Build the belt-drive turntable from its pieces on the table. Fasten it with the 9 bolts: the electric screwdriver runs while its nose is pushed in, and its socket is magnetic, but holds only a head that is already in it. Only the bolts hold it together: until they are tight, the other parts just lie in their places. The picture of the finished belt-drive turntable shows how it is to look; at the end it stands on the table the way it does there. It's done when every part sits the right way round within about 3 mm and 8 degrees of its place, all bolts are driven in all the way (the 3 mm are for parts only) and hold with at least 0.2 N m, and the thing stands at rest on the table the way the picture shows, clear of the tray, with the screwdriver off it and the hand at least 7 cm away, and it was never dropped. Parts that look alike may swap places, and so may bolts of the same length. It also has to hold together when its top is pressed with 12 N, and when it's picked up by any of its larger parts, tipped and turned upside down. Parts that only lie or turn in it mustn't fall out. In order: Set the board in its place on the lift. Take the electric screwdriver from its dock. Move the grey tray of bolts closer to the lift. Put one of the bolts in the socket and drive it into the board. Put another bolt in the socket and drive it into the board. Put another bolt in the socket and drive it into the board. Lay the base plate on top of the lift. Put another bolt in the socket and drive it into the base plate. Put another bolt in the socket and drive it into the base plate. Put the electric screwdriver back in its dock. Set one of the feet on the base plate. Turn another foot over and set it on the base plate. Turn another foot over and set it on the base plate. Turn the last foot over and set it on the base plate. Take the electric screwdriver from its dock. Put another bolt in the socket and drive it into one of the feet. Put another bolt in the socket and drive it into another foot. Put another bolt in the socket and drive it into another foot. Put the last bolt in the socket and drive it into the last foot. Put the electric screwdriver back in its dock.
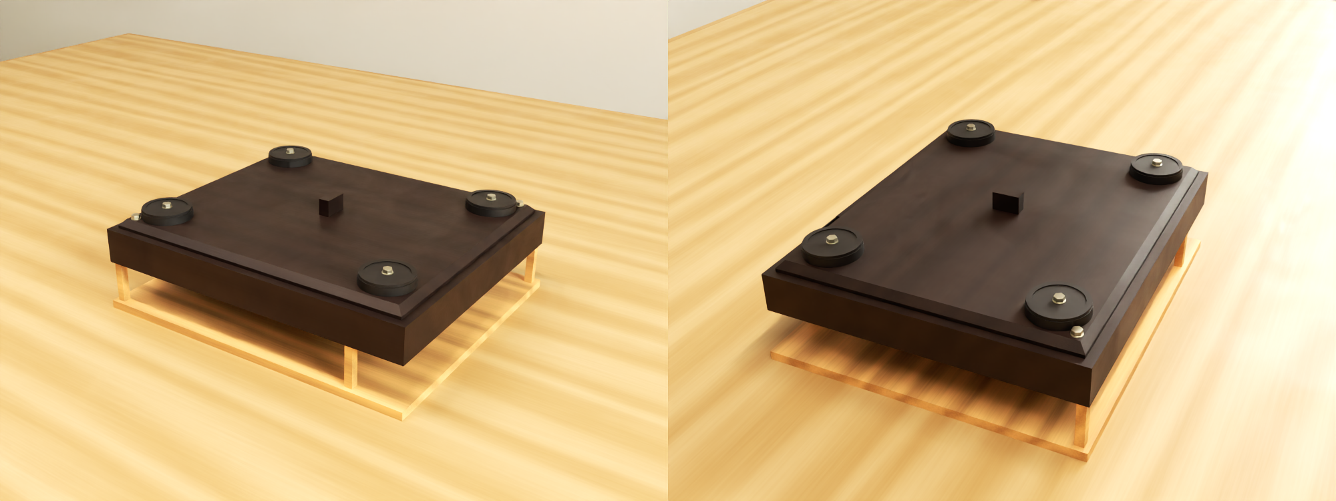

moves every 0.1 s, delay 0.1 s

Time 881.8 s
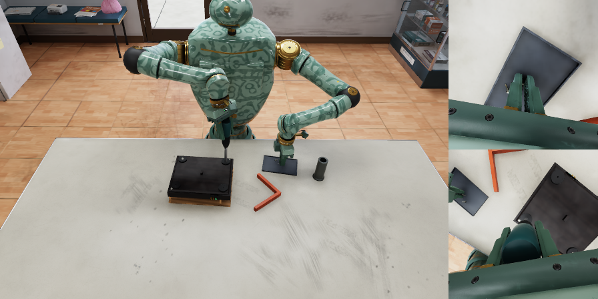C543 R498696480517597480428498431037e419632507 L558747494501600501509501400006e622683526

hold
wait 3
L500498500
L500495500
L496492499500500500503
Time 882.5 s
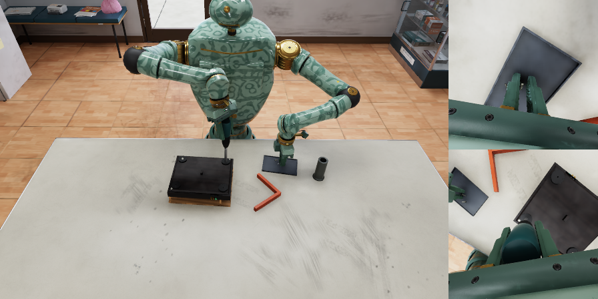C543 R498696480517597480428498431037e419632507 L558747494501600501509501400012e622683526

L489491498500500500503
L484493498500500500496
L486496499
L491498499500500500497
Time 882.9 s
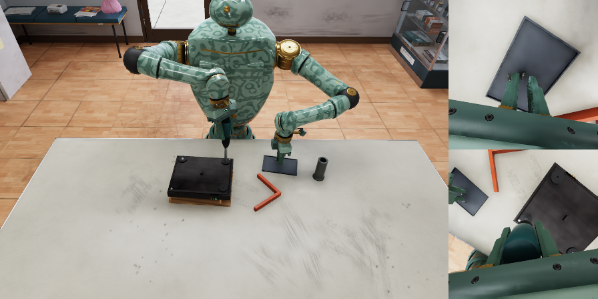C543 R498696480517597480428498431037e419632507 L554744494501600501509501400012e620683523

R500505501
L499500500
R500504500
hold
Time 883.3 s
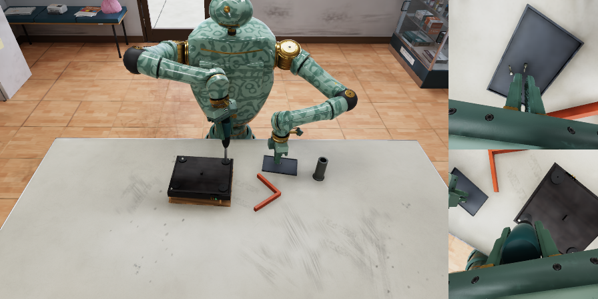C543 R498696480517597480428498431037e419632507 L551743494501600501509501400007e618683521

hold
hold
hold
hold
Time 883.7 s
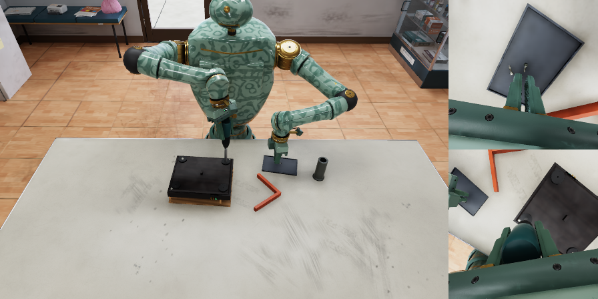C543 R498696480517597480428498431037e419632507 L551743494501600501509501400007e618683521

hold
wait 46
L501501500
L502502501500499500500
L502502501
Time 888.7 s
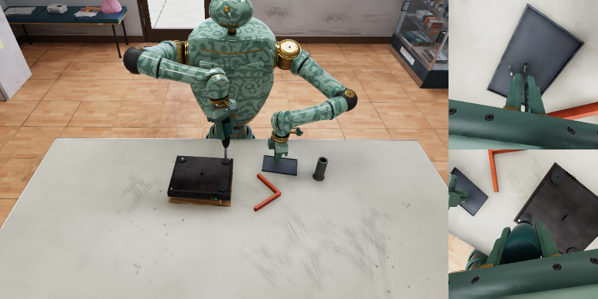C543 R498696480517597480428498431037e419632507 L551743494501600501509501400007e618683521

L503503501500498500500
L503504501
L503504501500499500500
L502504500500499500500
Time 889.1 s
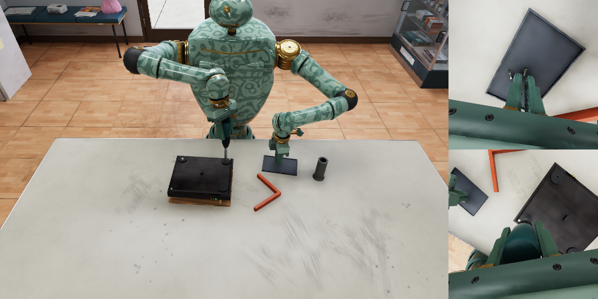C543 R498696480517597480428498431037e419632507 L553745494501600501511501401007e619684522

L501505500
L500505500
L500504500
L500503500
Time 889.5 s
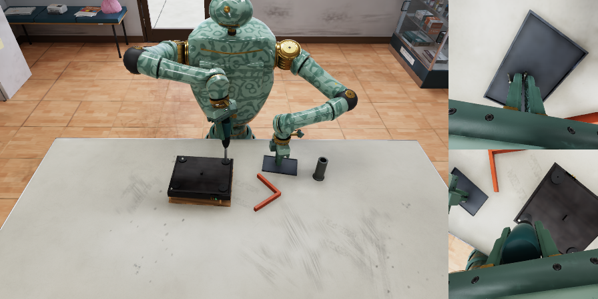C543 R498696480517597480428498431037e419632507 L553747494501600501512501401007e619685523

L500503500
L500500500
hold
hold
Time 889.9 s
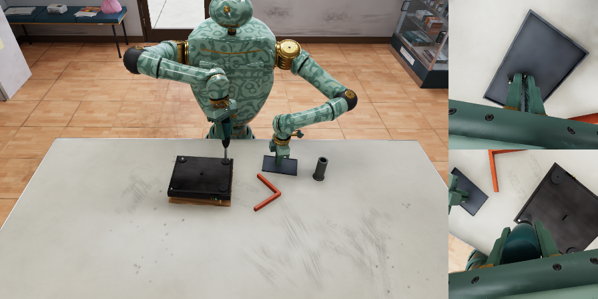C543 R498696480517597480428498431037e419632507 L553747494501600501512501401007e619685523

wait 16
L500500500500500500493
hold
hold
hold
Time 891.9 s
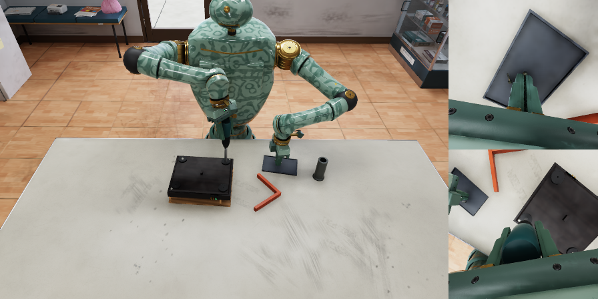C543 R498696480517597480428498431037e419632507 L553747494501600501512501401002e619685523

hold
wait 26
L500497500
L501492500
L499484499500502500500
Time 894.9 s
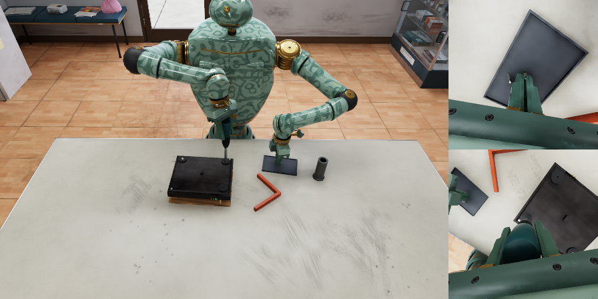C543 R498696480517597480428498431037e419632507 L553746494501600501512501401002e619685523

L496474498500507501500
L491473496501515503500
L486481493501524505500
L482490492500531506500
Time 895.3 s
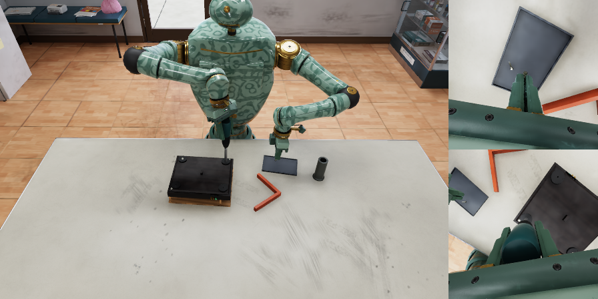C543 R498696480517597480428498431037e419632507 L551736493498600502496502400002e619680521

L480494492499533507500
L480495493498533508500
L481494492497533508500
L482494492496533508500
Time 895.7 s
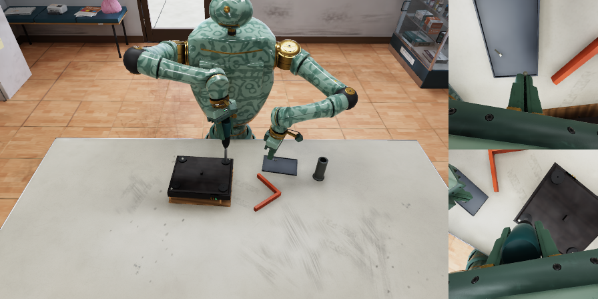C543 R498696480517597480428498431037e419632507 L542734489488599503448497414002e616679517

L481494492495533508500
L481494492494532508500
L481494492494532508500
L481494491493532509500
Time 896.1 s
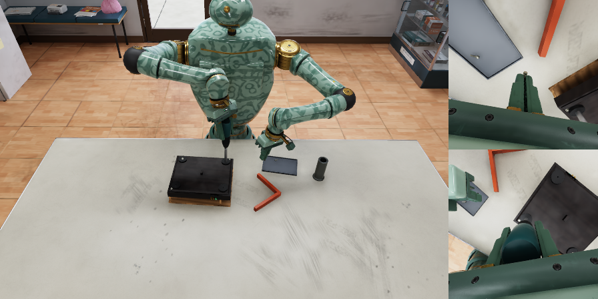C543 R498696480517597480428498431037e419632507 L534731486479598504415484450002e612678513

L481494491492532509500
L482494491491531509500
L482495492491531509500
L482494492490531509500
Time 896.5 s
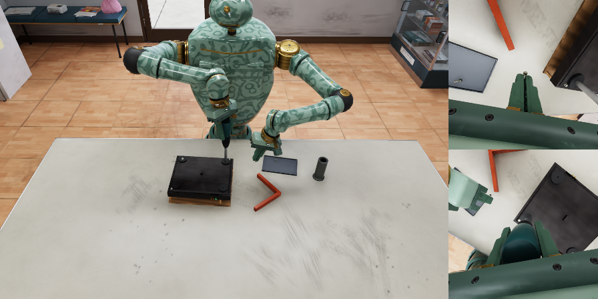C543 R498696480517597480428498431037e419632507 L526729482468595506405469497002e609677510

L481494492489531509500
L481494492488530509500
L481494493487529509500
L482493492486530510500
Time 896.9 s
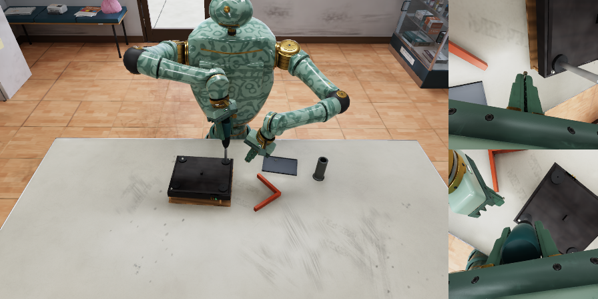C543 R498696480517597480428498431037e419632507 L517726478459591507420460545002e605677508

L482493491486529510500
L482494491486529510500
L482494492485528510500
L481494492484528510500
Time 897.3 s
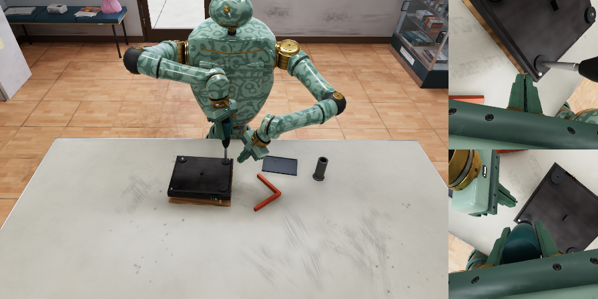C543 R498696480517597480428498431037e419632507 L509723475449586509455465582002e601677505

L481494493483527510500
L482494493482527510500
L483495493483525510500
L485499493485521509500
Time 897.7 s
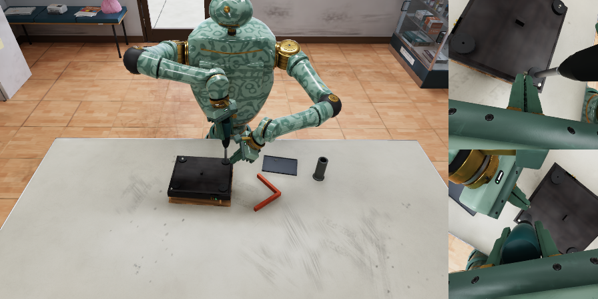C543 R498696480517597480428498431037e419632507 L501721472441580511497485599002e596678503

L490505495489515506500
L494510497493509504500
L497512499496505502500
L499512500
